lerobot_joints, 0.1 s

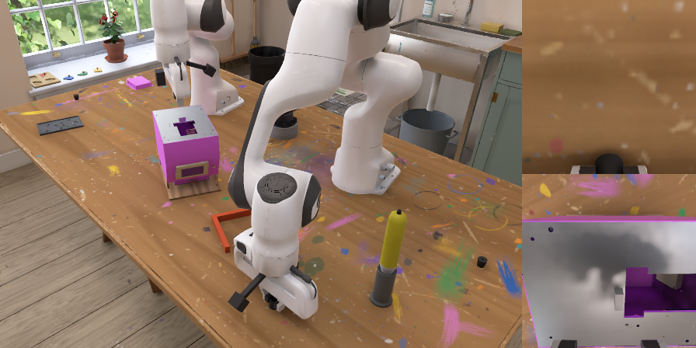R joints 12 -4 33 136 4 47 66, 409 -12 251, 0 1 -100, 41 91 1, 42. L joints -13 32 -5 126 7 22 -24, 578 534 27, 0 0 -100, 0 -100 0, 17. Camera 1031 974 735, -58 -61 -54, -73 69 0
{"right_j1.pos": 11.6, "right_j2.pos": -4.1, "right_j3.pos": 33.0, "right_j4.pos": 135.6, "right_j5.pos": 3.7, "right_j6.pos": 47.5, "right_j7.pos": 66.3, "right_grip.pos": 52, "left_j1.pos": -12.7, "left_j2.pos": 32.1, "left_j3.pos": -5.2, "left_j4.pos": 125.9, "left_j5.pos": 7.3, "left_j6.pos": 22.3, "left_j7.pos": -23.9, "left_grip.pos": 22}

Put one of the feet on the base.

{"right_j1.pos": 10.4, "right_j2.pos": -7.8, "right_j3.pos": 30.4, "right_j4.pos": 140.0, "right_j5.pos": 6.2, "right_j6.pos": 46.5, "right_j7.pos": 61.0, "right_grip.pos": 52, "left_j1.pos": -11.7, "left_j2.pos": 28.4, "left_j3.pos": -5.9, "left_j4.pos": 127.1, "left_j5.pos": 6.6, "left_j6.pos": 24.8, "left_j7.pos": -22.8, "left_grip.pos": 0}
